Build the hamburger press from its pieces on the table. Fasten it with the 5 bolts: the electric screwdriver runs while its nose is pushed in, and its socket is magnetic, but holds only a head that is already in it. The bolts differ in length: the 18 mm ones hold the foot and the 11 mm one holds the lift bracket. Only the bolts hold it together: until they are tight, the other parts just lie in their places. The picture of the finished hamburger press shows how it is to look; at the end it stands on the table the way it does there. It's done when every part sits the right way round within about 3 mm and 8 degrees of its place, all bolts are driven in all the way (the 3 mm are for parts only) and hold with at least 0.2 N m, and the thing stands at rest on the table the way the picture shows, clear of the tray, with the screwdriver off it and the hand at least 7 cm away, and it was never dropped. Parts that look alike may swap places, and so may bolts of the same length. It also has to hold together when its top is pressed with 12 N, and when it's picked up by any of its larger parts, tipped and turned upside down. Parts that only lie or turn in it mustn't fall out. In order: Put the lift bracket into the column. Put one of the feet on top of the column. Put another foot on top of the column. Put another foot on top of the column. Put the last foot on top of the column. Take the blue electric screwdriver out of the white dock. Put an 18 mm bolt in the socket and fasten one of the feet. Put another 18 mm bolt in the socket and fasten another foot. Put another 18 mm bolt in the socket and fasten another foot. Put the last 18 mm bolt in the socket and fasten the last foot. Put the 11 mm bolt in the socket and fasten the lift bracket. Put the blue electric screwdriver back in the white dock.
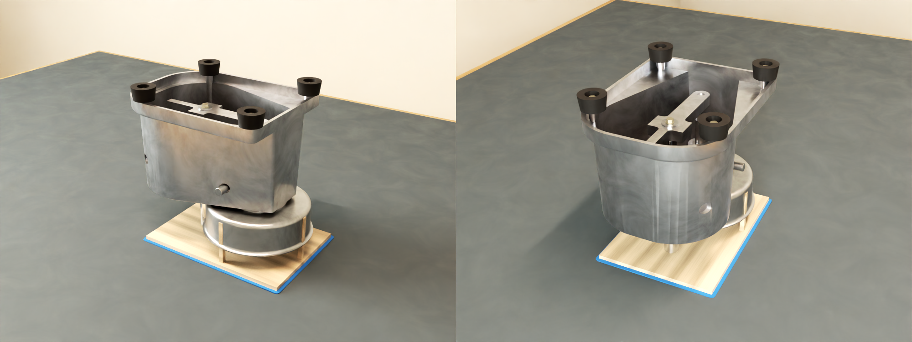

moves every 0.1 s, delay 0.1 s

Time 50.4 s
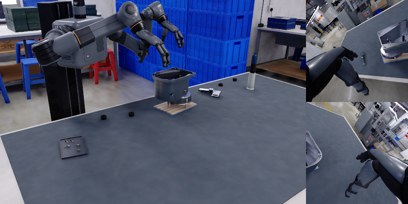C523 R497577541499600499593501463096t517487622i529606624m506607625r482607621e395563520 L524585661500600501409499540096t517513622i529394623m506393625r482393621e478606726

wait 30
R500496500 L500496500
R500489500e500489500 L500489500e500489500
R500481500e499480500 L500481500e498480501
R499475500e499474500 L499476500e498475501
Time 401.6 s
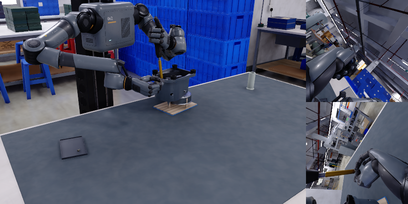C523 R506602546591487539541532415000t516540607i524551609m506545565r486543558e371572552 L487548555403482485479534592000t568405579i524467567m506470561r488471554e520597671

R500500503503518496500m500500499r500500499 Lr500498496
R500501502503517495500t502502500i500496497
R500500502503518495500m500499502r500499501
R501500503503518495500r500499502e508537522
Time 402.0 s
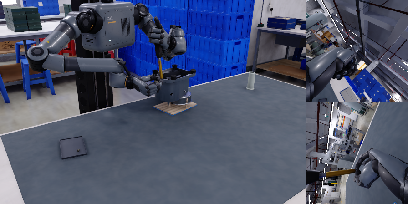C523 R506602546597479513519534408000t517540607i524552609m506545564r486543557e373583556 L487549555403482485479534592000t568405579i524467567m506470561r488471554e520597671

R501500503503517495500m500500503r500499503
R501500502502517495500t502502499m500500502
R501500501502518494500
R501500501502518495500
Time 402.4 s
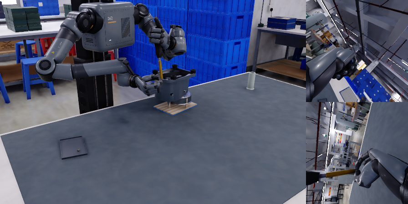C523 R506602547595472486497537407000t517540607i524552609m506544567r487542559e379599567 L487549555403482485480534592000t568405579i524467567m506470560r488471554e520597671

R501500501500513498500
R500499501496507502500
R499499500496503503500 Lr500498496
hold
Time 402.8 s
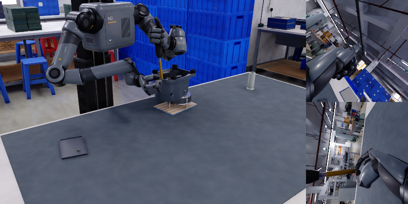C523 R506601547591470471482535408000t517539607i524552609m506544567r487542560e384604571 L487548555403482485480534592000t568405579i524467567m506470560r488471554e520597671

R500500500
R501502500
hold
R500502500
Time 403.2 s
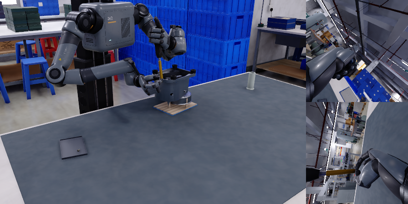C523 R506602546591471471482534408000t517539607i524552609m506544567r487542560e384604571 L487549555403482485480534592000t568405579i524467567m506470560r488471554e520597671

hold
hold
hold
R500500500
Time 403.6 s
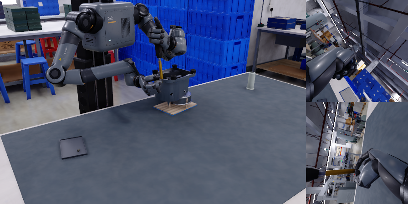C523 R506602546591471471482534408000t518539607i524552609m506544567r487542560e384604571 L487549555403481485480534592000t568405579i524467567m506470560r488471554e520597671

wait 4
Rt501502499
R500501500t500501500i500499499
Rt500499500i500501500
R500501500t500499500
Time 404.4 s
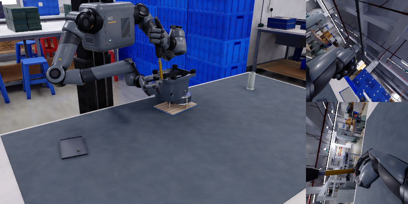C523 R506602546591471471482534408000t518538607i524552609m506544567r487542560e384604571 L487549555403481485480534592000t568405579i524467567m506470560r488471554e520597671

Rt500498500i500502500
Rt500497500i500503500
Rt500496500i500505500
Ri500505500m500500502r500499502
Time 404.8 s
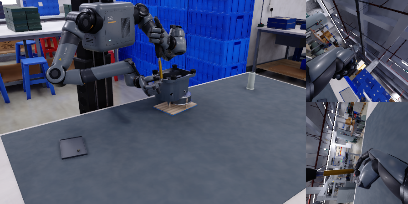C523 R506603546591471471482534408000t518536607i525555609m506544567r487542560e384604571 L487548555403482485480534592000t568405579i524467567m506470560r488471554e520597671

Rt500499500m500500505r500499504
Rm500500505r500499505
Rm500500505r500499504
Rr500500503
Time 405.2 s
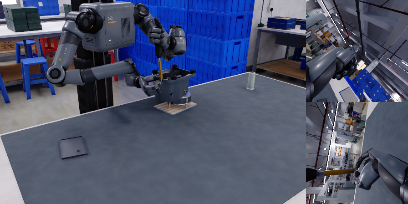C523 R506603546591471471482534408001t518534607i525559609m506544572r487540564e384604571 L487548555403481485479534592000t568405579i524467567m506470560r488471554e520597671

Rm500500502r500500502
hold
hold
hold
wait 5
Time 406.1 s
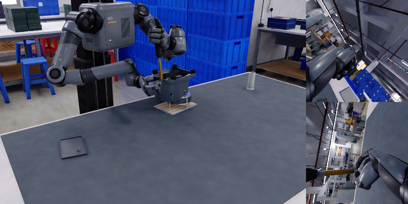C523 R506603546591471471482534408001t518534607i525559609m506544575r487540567e384604571 L487548555403481485479534592000t568405579i524467567m506470560r488471554e520597671

hold
hold
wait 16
R496504501 L499494502
R491511501 L498485505
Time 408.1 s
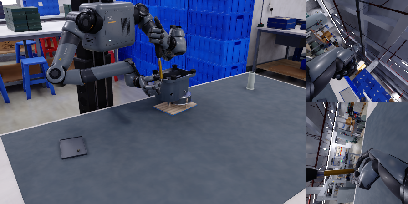C523 R506603546591471471482534408001t518534607i525559609m506544575r487540567e383604572 L487548555403481485479534592000t568405579i524467567m506470560r488471554e520597671

R489514501497498501500 L505479510503499500500e517489510
R491511501493496502500 L519480516508498503500
R495507501490493504500 L531485520510497504500
R499504501488491505500 L538492523510496505500e523486533
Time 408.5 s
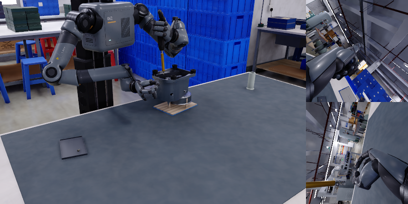C523 R502608547594472479487525404001t518534607i525559609m506544575r487540567e378601571 L494540561404479480476524594000t568405579i524467567m506470560r488471554e529592679

R500502500486490505500 L537500521510496505500
R501500499485490504500 L530509518510497504500
R503499499485490505500 L518514512508498503500
R504499500486490505500 L507515505
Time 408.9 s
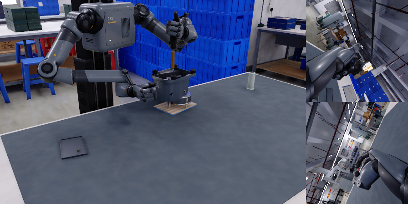C523 R503609547597477500501503400001t518534607i525559609m506544575r487540567e375595565 L508543568407476472469508595000t568405579i524467567m506470560r488471554e534589692

R504498500486490505500 L501511501
R505497500486490505500
R507496501486490505500
R507495501485490505500
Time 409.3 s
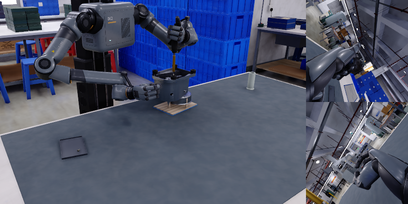C523 R505608548597487519517482403001t518534607i525559609m506544575r487540567e375590560 L508546568407476472469507595000t568405579i524467567m506470560r488471554e533590692

R508494501485490505500
R509494502486490505500
R510494503486490505500
R510494503486490505500
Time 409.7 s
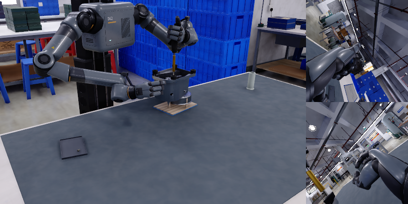C523 R509606549593500536533463413001t518534607i525559609m506544575r487540567e377584554 L508546568407476472469508595000t568405579i524467567m506470560r488471554e533590692

R510493503485490505500
R511492503485490505500
R511492503486490505500
R512492505486489505500
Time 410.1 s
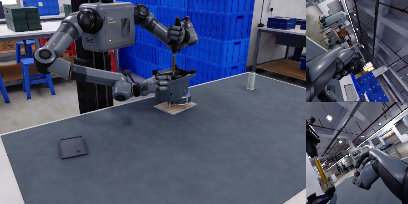C523 R514603550586517548549448430001t518534607i525559609m506544575r487540567e381578549 L508546568407476472469508595000t568405579i524467567m506470560r488471554e533590692

R512492505486490505500
R512492505485490505500
R512491505485490505500
R513490505486490505500
